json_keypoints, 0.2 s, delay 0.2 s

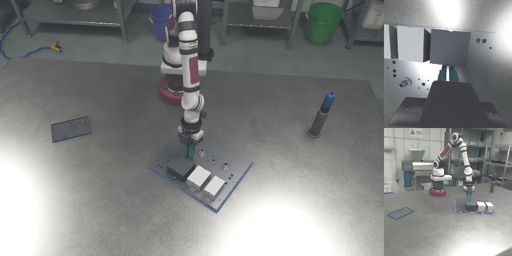R 382 87 32, 23 -3 -97, -49 -87 -9, 6. Camera 1034 167 965, -65 -7 -76, -10 99 0
{"arm": {"points": [354.1, 91.3, 148.4, 388.2, 98.7, 32.8, 375.4, 76.0, 30.5]}}

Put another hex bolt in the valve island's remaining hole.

{"arm": {"points": [354.0, 91.4, 147.6, 391.9, 105.2, 32.7, 371.7, 69.4, 29.2]}}
